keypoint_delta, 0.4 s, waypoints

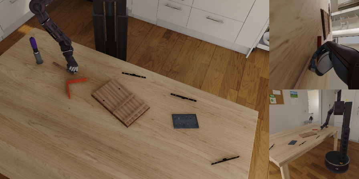R -356 1196 1057, -31 82 -48, 84 0 -54, 0, tips 15 29 90, 16 46 91, 5 38 53, -8 36 47, -18 35 43. Base. Camera 1208, 4 79 62, 100 -6 0

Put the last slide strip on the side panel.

R478483467542535559535535563t501504498i501496498m500500500r500500500l500500500 B500500500
